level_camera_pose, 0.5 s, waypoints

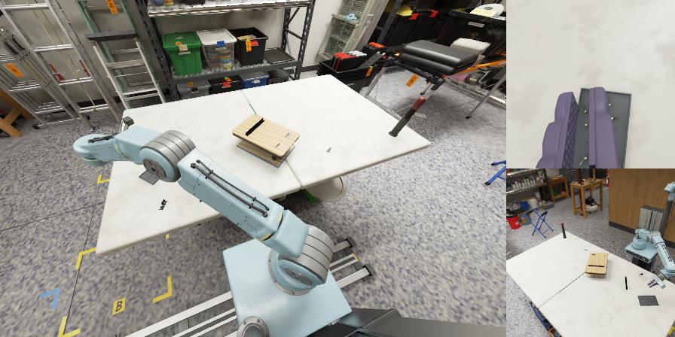R -460 486 528, 15 57 81, 98 0 -18, 11. Base. Camera 673, 0 78 62, 100 0 0
R385622382515557581598500482011 B500500500

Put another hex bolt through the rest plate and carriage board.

R389661387517557580598500479010
